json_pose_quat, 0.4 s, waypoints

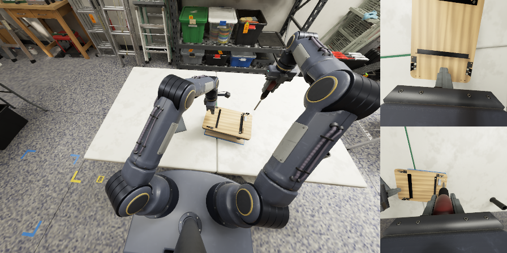R 584 -348 340, 1 1 -100, 0 -100 -1, 34. L 560 -91 152, -4 -20 -98, -98 18 0, 0. Base. Camera 43 5 798, 52 5 -85, 10 -100 0
{"right": {"position": [0.584, -0.348, 0.340], "rotation": [0.005, -1.000, 0.002, -0.007], "gripper": 0.034}, "left": {"position": [0.560, -0.091, 0.152], "rotation": [0.080, 0.637, -0.764, 0.066], "gripper": 0.000}, "base": [0.000, 0.000, 0.000]}

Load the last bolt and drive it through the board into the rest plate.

{"right": {"rotation": [0.011, -1.000, 0.002, -0.008], "gripper": 0.000}, "left": {"position": [0.560, -0.092, 0.152]}, "base": [0.000, 0.001, 0.000]}
